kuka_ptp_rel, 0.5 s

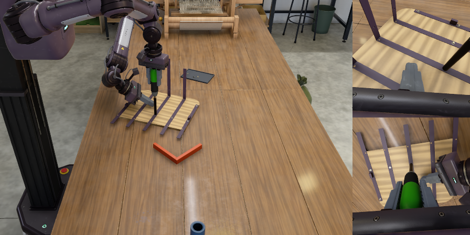R joints 108 9 -119 97 -62 15 110, 448 -8 930, 0 0 -100, -92 39 0, 30. L joints 69 22 -130 107 -5 -82 -46, 428 58 785, 79 5 -61, 6 -100 -1, 0. Torso joints 750. Base. Camera 532 -1312 1655, 0 82 -57, 100 0 0

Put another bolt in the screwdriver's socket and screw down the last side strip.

R: PTP_REL {A1 3.99, A2 1.63, A3 3.32, A4 1.80, A5 -3.55, A6 3.51, A7 0.13}
R: GRIP(0.0)
L: PTP_REL {A1 0.03, A2 -0.06, A3 -0.10, A4 0.08, A5 0.05, A6 -0.14, A7 0.06}
L: GRIP(0.5)
